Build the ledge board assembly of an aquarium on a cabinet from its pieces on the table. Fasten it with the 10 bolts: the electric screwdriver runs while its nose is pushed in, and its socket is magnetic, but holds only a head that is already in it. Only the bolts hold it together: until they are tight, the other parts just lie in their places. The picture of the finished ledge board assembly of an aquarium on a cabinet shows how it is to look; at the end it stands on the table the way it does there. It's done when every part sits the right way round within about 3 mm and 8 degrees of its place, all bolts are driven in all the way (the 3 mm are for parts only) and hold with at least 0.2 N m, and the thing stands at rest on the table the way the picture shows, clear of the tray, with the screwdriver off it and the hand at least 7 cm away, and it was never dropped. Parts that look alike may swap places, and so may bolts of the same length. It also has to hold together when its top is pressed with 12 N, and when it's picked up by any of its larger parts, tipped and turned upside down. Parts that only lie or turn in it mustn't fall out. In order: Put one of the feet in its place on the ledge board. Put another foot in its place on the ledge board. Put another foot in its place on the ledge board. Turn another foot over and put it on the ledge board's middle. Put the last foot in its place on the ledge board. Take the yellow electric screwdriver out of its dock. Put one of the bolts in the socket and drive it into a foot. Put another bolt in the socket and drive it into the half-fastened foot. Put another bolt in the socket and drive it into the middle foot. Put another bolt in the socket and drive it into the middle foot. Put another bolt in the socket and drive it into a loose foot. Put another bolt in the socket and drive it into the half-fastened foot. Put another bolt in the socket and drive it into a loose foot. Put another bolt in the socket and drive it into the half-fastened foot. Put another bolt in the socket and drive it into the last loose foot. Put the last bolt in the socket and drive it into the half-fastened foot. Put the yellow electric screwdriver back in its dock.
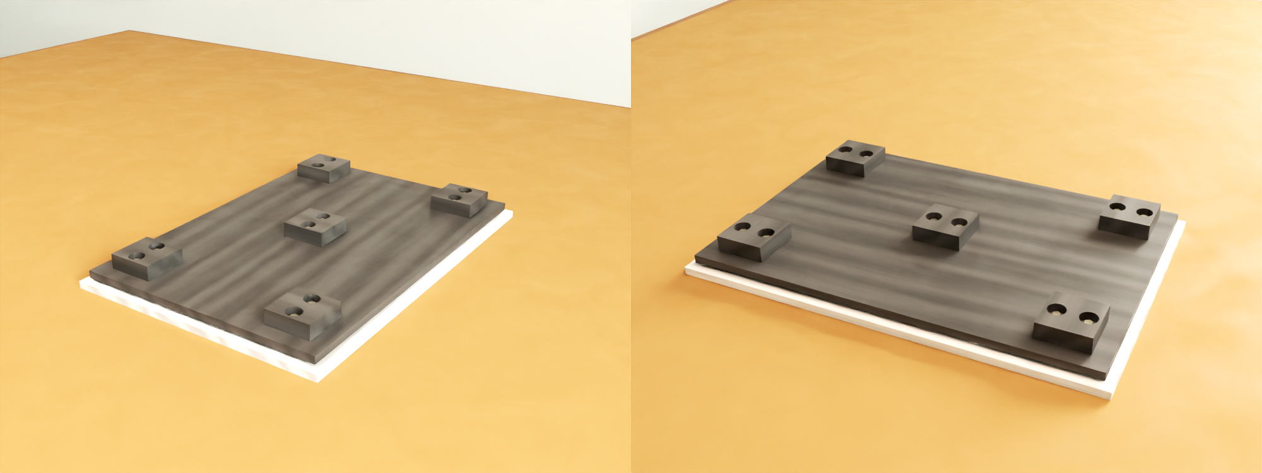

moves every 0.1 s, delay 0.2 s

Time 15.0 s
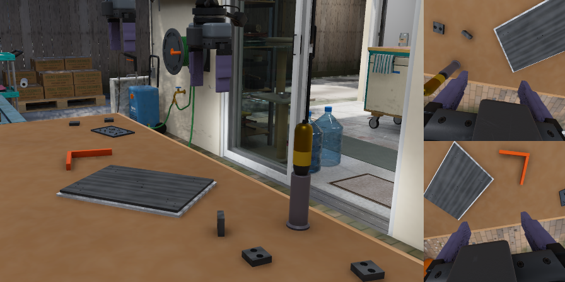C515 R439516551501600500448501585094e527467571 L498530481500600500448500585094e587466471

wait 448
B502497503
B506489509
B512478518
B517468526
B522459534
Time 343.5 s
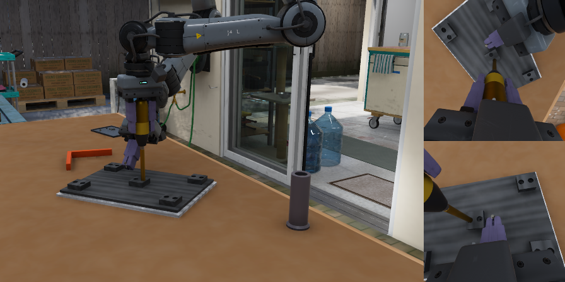C515 R446589514478572434405501533002e494499617 L457559504500600501589500545035e548497502

R500504501
hold
R499502501
R500502500
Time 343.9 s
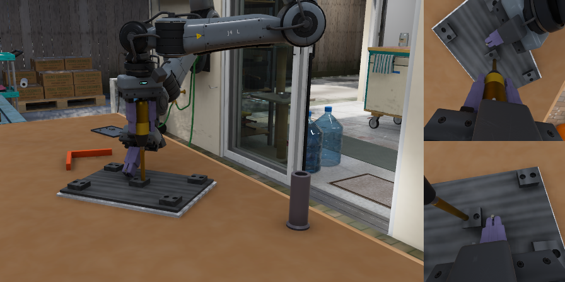C515 R446591514478572434405501532002e493499616 L457559504500600501589500545035e548497502

R500502500
R501502500
hold
R501503501
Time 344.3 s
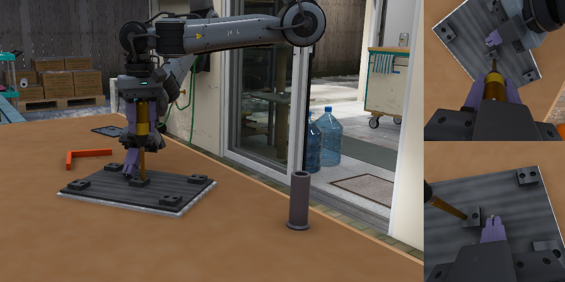C515 R446591513478572434405501532002e492499616 L457559504500600501589500546035e548497502

hold
hold
hold
hold
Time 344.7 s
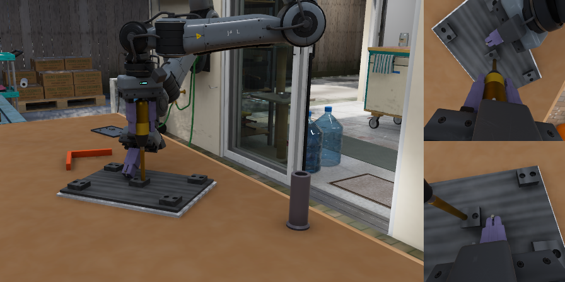C515 R446591513478572434405501532002e493499616 L457559504500600500589500545035e548497502

hold
hold
hold
hold
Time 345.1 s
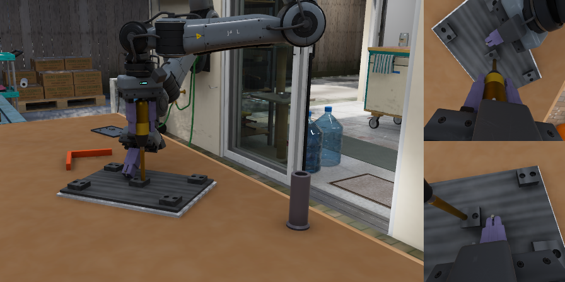C515 R446591513478572434405501532002e493499616 L457559504500600501589500545035e548497502

hold
hold
hold
hold
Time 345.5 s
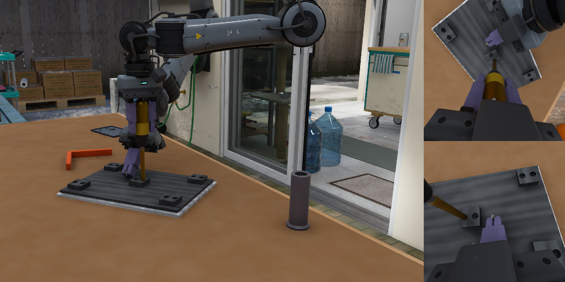C515 R446591513478572434405501532002e493499616 L457559504500600501589500545035e548497502

hold
hold
hold
hold
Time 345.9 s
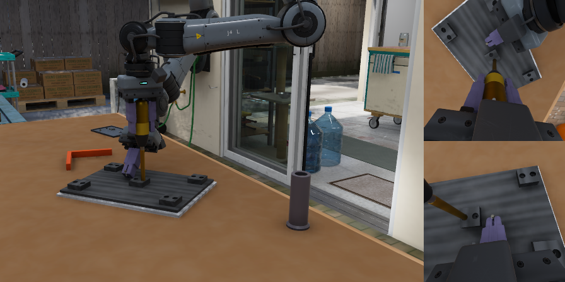C515 R446591513478572434405501532002e493499616 L457559505500600500589500545035e548497502

hold
hold
hold
hold
L502503500
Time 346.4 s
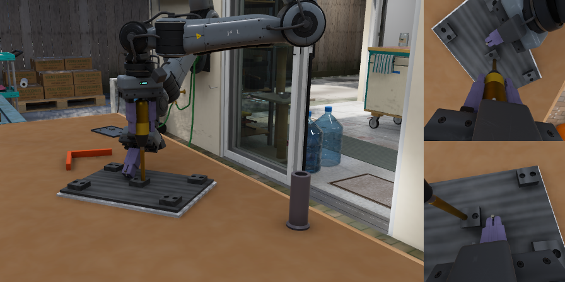C515 R446591513478572434405501532002e493499616 L457559504500600501589500545035e548497502

L502500500
L501496500
L501494500
L501490500
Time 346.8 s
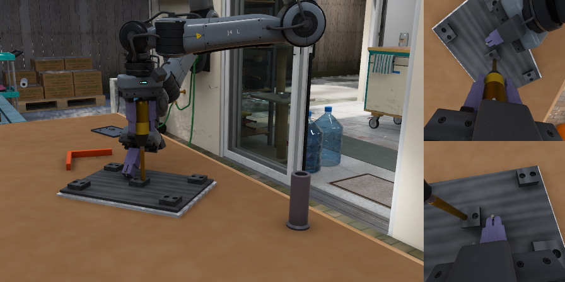C515 R446591513478572434405501532002e493499616 L457558505500600500589500545035e548497502

L501483500
R501501501 L500477500
R501495501500500500500 L499467500
R501489502498500500500 L499461502500503500500
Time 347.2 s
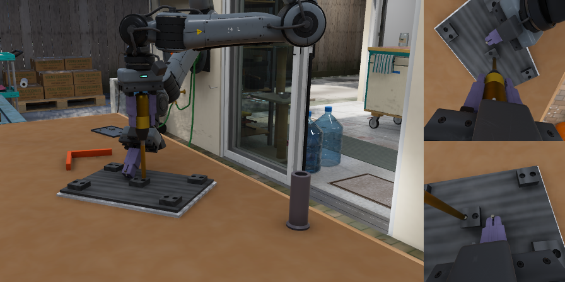C515 R446591513478572434405501532002e493499616 L458553504500600500589500545035e548497504

R501485504493500502500 L498465504500508500500
R501485505489500504500 L497475507501513500500
R502486506487500504500 L497488508502516500500
R502488505488500504500 L497498509501516500500
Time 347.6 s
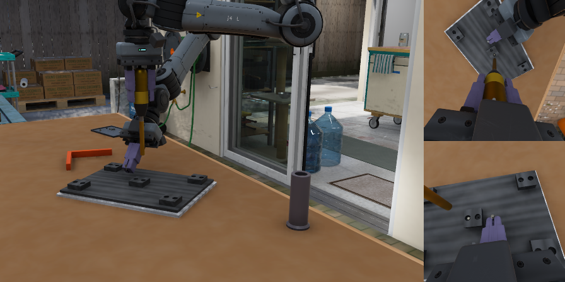C515 R447586515476567429405501532002e495498621 L457538506500600501593500537035e546497510

R502490504491500503500 L497500509501516500500
R501493502494500502500 L497500509501517500500
L498500508501516500500
L498500507501513500500
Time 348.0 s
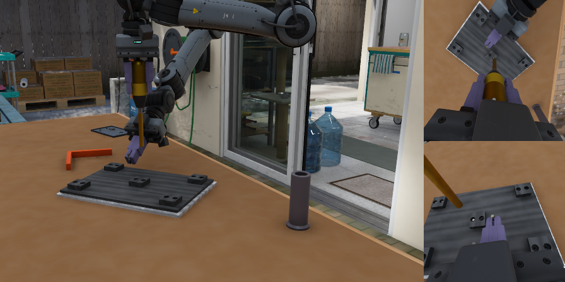C515 R447581517473554420405501532002e496498626 L456537510501600503599499513035e544497513

L498501504501509500500
R500500500 L498500503501506500500
L499499501500503500500
L500499500500501500500
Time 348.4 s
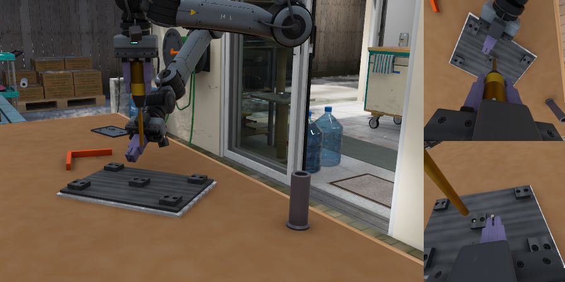C515 R448581517473552419405501532002e496498626 L455537513501600504600499494035e543497515

L500500500
hold
hold
hold
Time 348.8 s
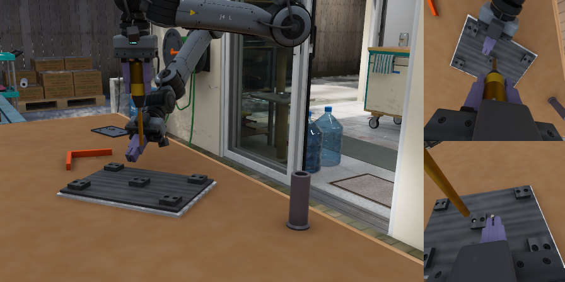C515 R448581517473552419405501532002e496498626 L455537513501600504600499493035e543497515

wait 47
L497500501499496500500
L493501503499492500500
L489502504499489500500
L488503505499486500500
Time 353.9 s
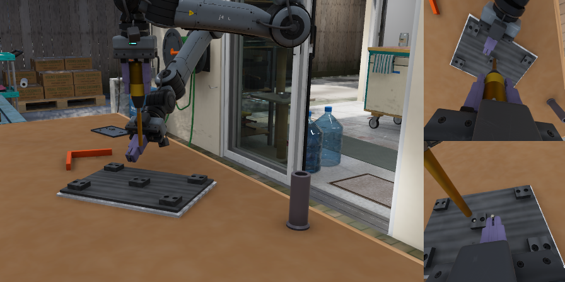C515 R448581517473552419405501532002e496498626 L453538514501600503600499501035e542497513

L488503505498485501500
L488503506498486501500
L492504504499491500500
L496505502500495500500
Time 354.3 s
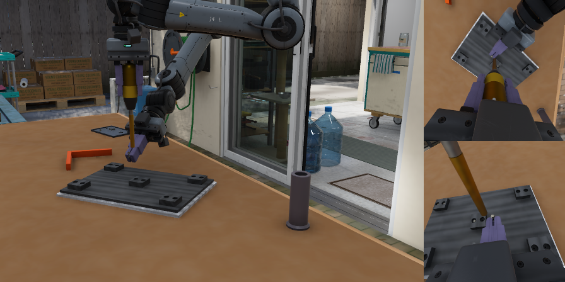C515 R448581517473552419405501532002e496498626 L448540516500600501598500521035e537499508

L500504500
L501502500
hold
L499501501
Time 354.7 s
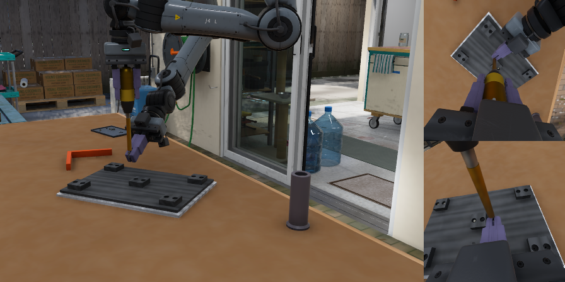C515 R448581517473552419405501532002e496498626 L447542516500600501597500525035e536499507

L498501501
L497500500
L498499499
L500500498
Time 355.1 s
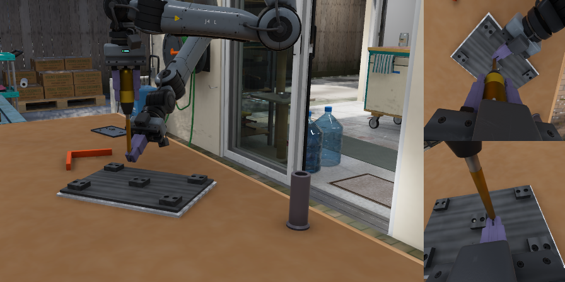C515 R448581517473552419405501532002e496498626 L447542517500600501597500525035e536499507

L502500498500501500500
L503500499500502500500
L501500500500502500500
L500500501499502500500
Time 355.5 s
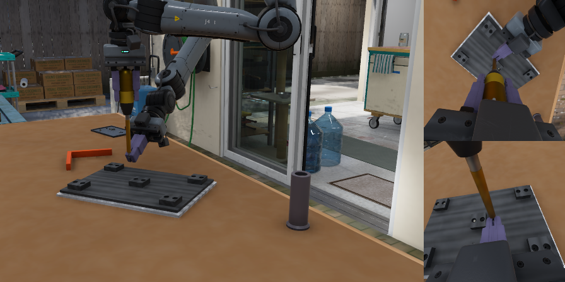C515 R448581517473553419405501532002e496498626 L447543516500600501597500523035e536499507

hold
R500499500 L499499501500498499500
L499499501501497499500
L500500500500497500500
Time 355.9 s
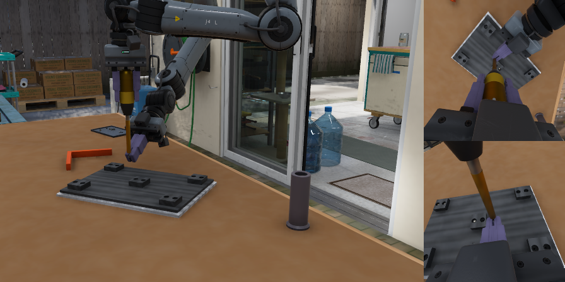C515 R448580517473552419405501532002e497498626 L447543516500600500597500523035e536499506

L500500499500497500500
L501499499500497500500
L500499500500498500500
hold
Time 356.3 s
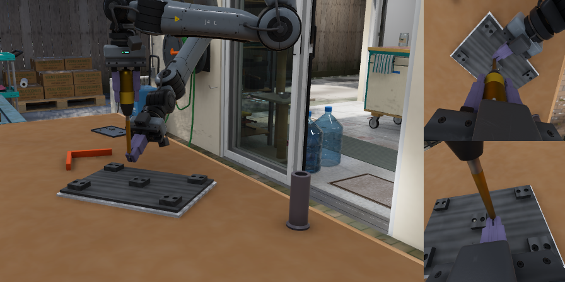C515 R448580517473552419405501532002e496498626 L447543516500600500596500527035e536499506

hold
hold
hold
hold
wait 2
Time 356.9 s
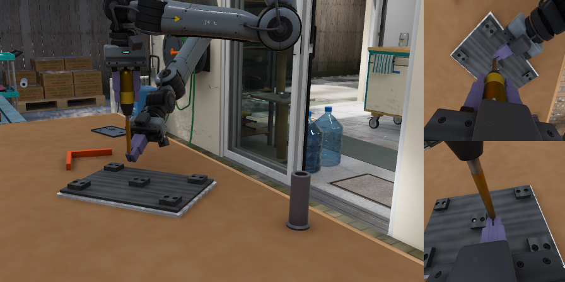C515 R448581517473553419405501532002e497498626 L447543516500600500596500528035e536499506

hold
hold
hold
hold
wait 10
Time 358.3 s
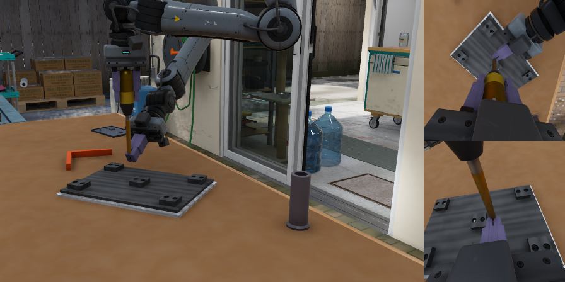C515 R448581517473553419405501532002e497498626 L447543516500600500596500528035e536499506

hold
hold
hold
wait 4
R500501500500500500514
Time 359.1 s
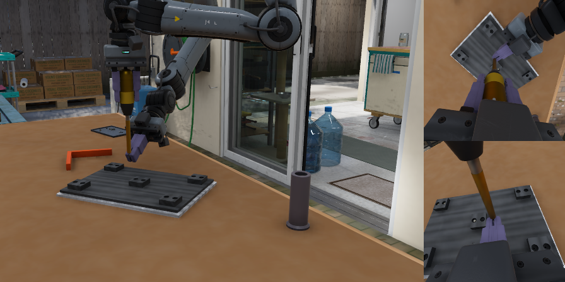C515 R448581517473553419405501532002e497498626 L447543516500600501596500528035e536499506

R500501500500500500512
hold
hold
hold
hold
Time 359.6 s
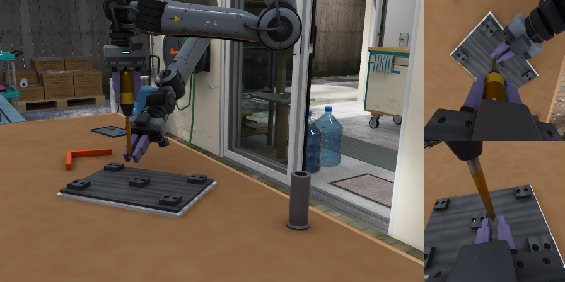C515 R448581517473553419405501532016e496498626 L447543516500600500596500528035e536499506

R500499502
R501496509
R502496520503499500495 L499500498
R500497533506498501500 L498500493
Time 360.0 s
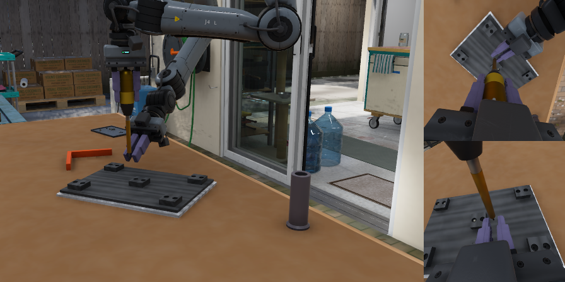C515 R448580520473553420405501532008e497497628 L447543516500600500596500528035e536499506

R495499541508497501500 L500503489
R488500546511496501500 L507511492
R483500548513495501500e492491532 L511517497
R481502549513494501500 L508516499
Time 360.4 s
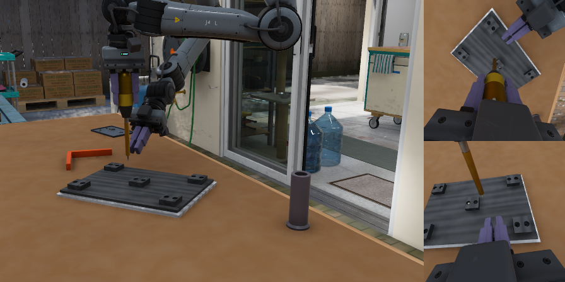C515 R446579536476562426404496528007e497494642 L448546513500600501596500528035e538499506

R479503550513495501500 L504511500
R480502549513495501500 L501505500
R484502547513495500500
R484501546513495500500
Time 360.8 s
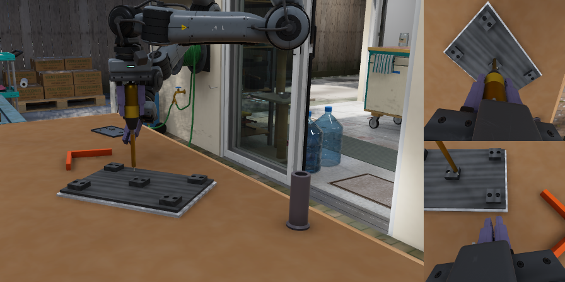C515 R438580559481576438402490518007e491489655 L450551513500600500596500528035e540498504

R482501546513495501500
R481501547513495501500
R482501547514494501500
R481501547514495501500
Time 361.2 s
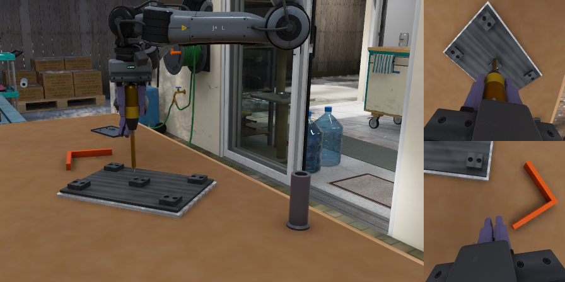C515 R430581580484587453401486508007e484483666 L450551513500600501596500528035e540498504

R479501548513495500500
R480500549513495500500
R480499550514495501500
R480499548514495501500
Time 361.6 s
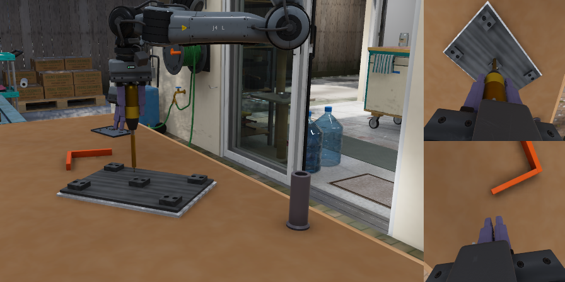C515 R421581604486596474401485496007e476477673 L450551513500600501596500528035e540498504

R480499548513495500500
R480500550513495500500
R480500552514495501500
R481499550514495501500
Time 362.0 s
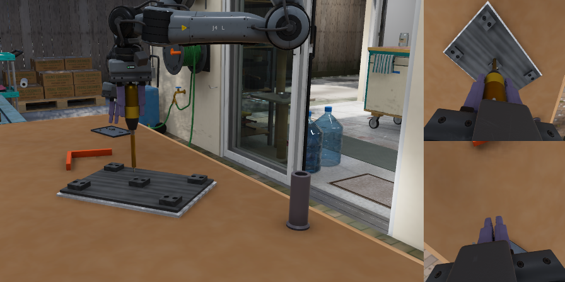C515 R413581624487599490402486486007e469471678 L450551513500600500596500528035e540498504

R481499548513495501500
R480498548513494500500
R481503545514494500500
R483515537514495500500
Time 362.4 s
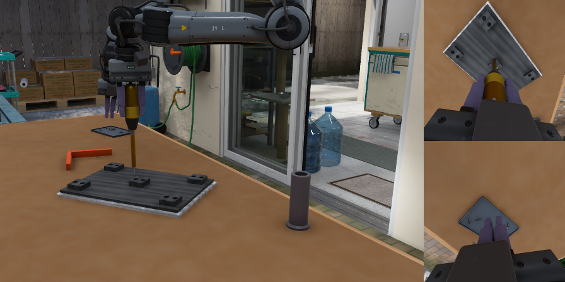C515 R405580646487599509404489475007e463466681 L450551513500600500596500528035e540498504

R490523526512496499500
R495522512508497499500
R498517503504498500500
R500508499
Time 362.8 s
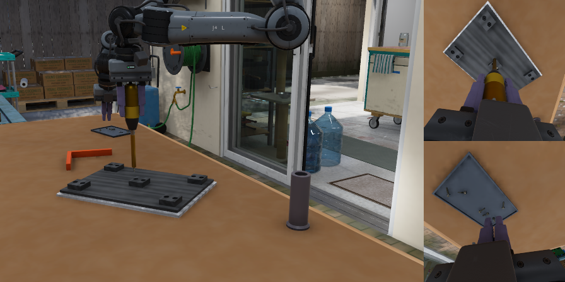C515 R400588659487596525405496468007e458470676 L450551512500600500596500528035e540498504

R501502499
hold
hold
hold
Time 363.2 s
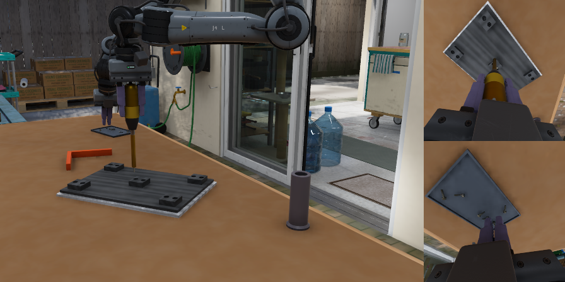C515 R400590659486595526406496467007e458471674 L450551513500600501596500528035e540498504

hold
hold
hold
hold
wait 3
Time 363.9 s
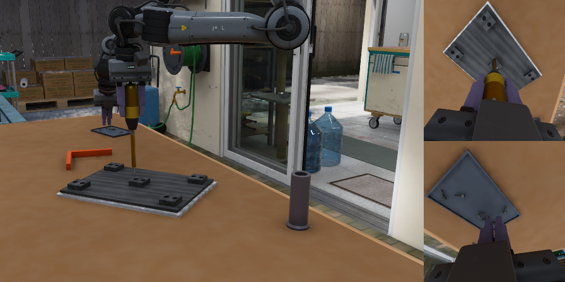C515 R400590659486596526406495467007e458471674 L450551513500600500596500528035e540498504

hold
hold
hold
hold
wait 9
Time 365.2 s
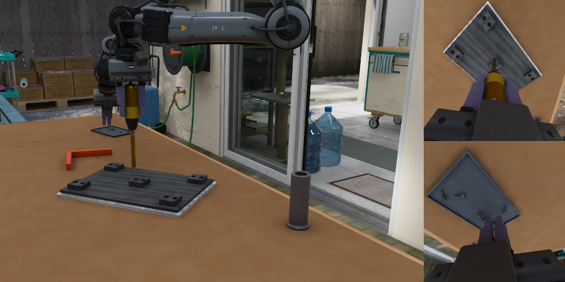C515 R400590659486596526406495467007e458471674 L450551513500600500596500528035e540498504

hold
hold
hold
hold
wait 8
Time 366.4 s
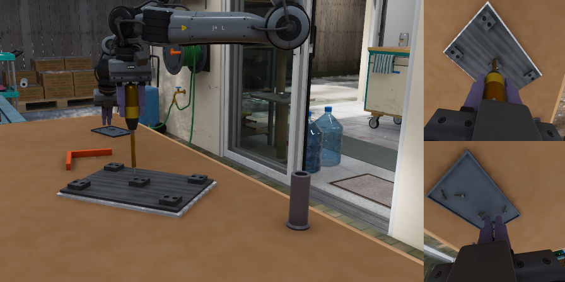C515 R400590659486596526406495467007e458471674 L450551513500600500596500528035e540498504

hold
hold
hold
hold
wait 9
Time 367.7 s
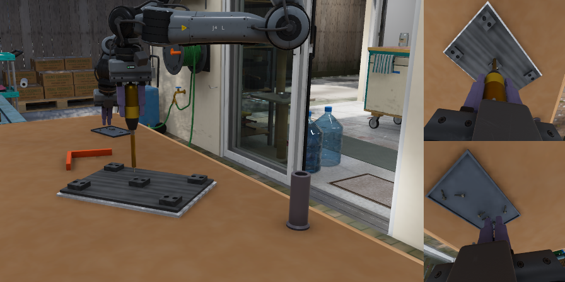C515 R400590659486596526406495467007e458471674 L450551513500600500596500528035e540498504

hold
R499500502501500500500 L501500498
R498501506503500500500 L503501492
R497502509505501500500 L504502488
R496503512507501501500 L504502486
R496503513508500501500 L503503488
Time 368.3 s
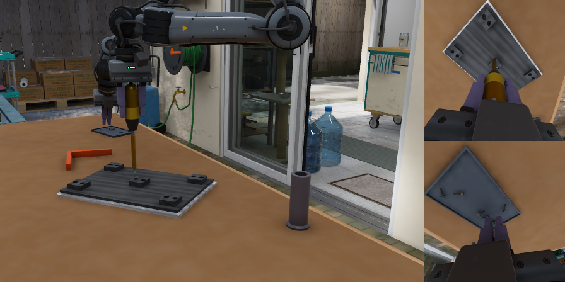C515 R399591661487594530406497467007e458472673 L452552510500600501596500528035e542498504

R497503514508500501500 L502505494
R496502512507500501500 L501505498
R497502510506500500500 L500503500
R497503507504500500500 L499502500
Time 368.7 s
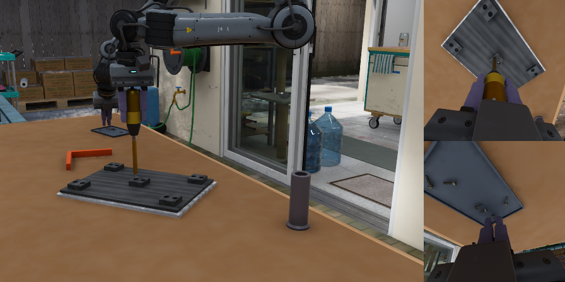C515 R398592666485590540405499467007e456473671 L453554506500600501596500528035e543498504

R499505503502500500500 L499500501
R500506501 L499499500
R500505500 L499500499
R499503500
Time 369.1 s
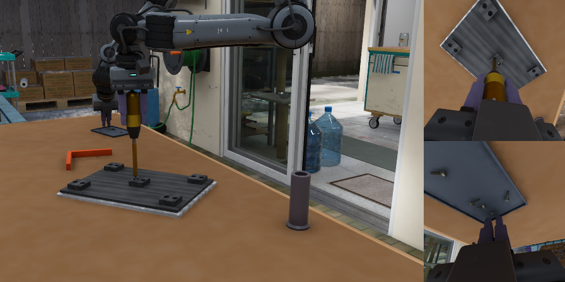C515 R397594669486588545405501467007e455475669 L452555507500600500596500528035e542498503

L501500499
L502500499
R500501500 L503500500
R500502500 L502501502
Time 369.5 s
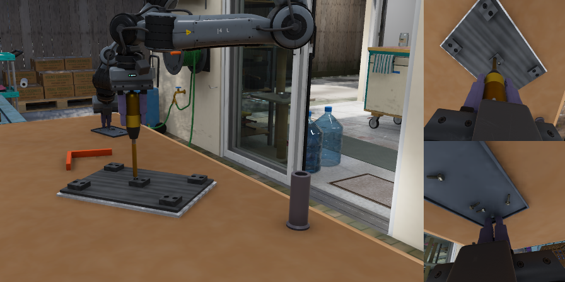C515 R397595669486588545405501467007e455475668 L452555506500600501596500528035e543498504

R500502500 L500501502
R501502500 L498501500
L498501499
L499501498
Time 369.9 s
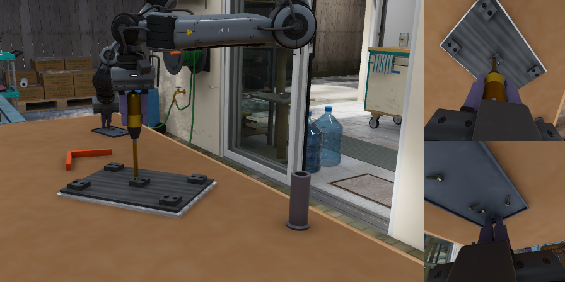C515 R397595669486588545405501467007e455475668 L453555507500600500596500528035e542498503

L502500497
hold
L500499500
L499500501
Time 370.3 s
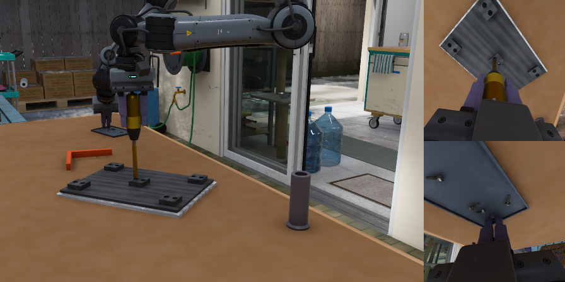C515 R397595669485588545405501467007e455476668 L453556506500600501596500528035e543498504

hold
hold
hold
R501502500500500500492
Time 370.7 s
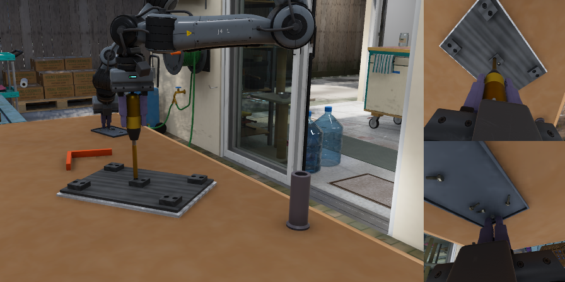C515 R397595669485588545405501467007e455476668 L452556506500600501596500528035e543498503

hold
hold
hold
hold
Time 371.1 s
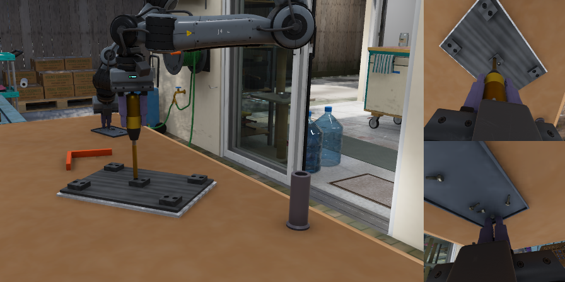C515 R397595669485588545405501467004e455475668 L452556506500600501596500528035e542498503

R501502500
hold
hold
hold
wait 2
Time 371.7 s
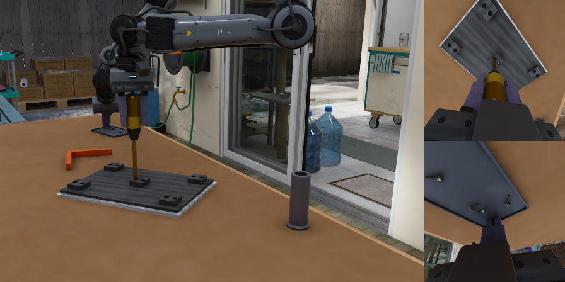C515 R397595669485588545405501467002e455476668 L452556506500600501596500528035e542498503

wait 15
R501498500
R501490500 L501501499
R500478500498501501500 L501502499
R500466499495502501500 L500503500499500500500
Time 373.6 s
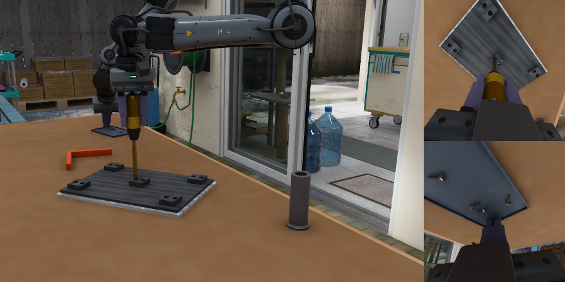C515 R397593669485588545405501467002e455474670 L452556506500600501596500528035e543498504

R504466490492503501500e512483522 L500503500
R511477471490504500500 L500503499
R518489456488505500500 L501505499
R521497451488505500500 L501505499
